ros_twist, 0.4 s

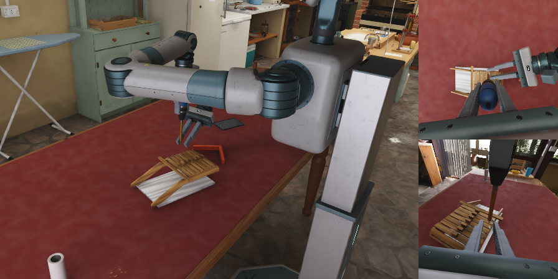R 533 11 892, -7 86 -50, 100 8 0, 27. L 532 25 1041, 1 0 -100, -9 -100 0, 36. Camera -262 1065 1594, 48 -75 -46, -82 -56 6

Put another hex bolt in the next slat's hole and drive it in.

right_twist: {linear: {x: -0.006, y: 0.038, z: -0.044}, angular: {x: 0.22, y: 0.02, z: 0.00}}
right_gripper: {position: 0.027}
left_twist: {linear: {x: 0.001, y: 0.000, z: -0.027}, angular: {x: 0.00, y: 0.00, z: -0.13}}
left_gripper: {position: 0.000}
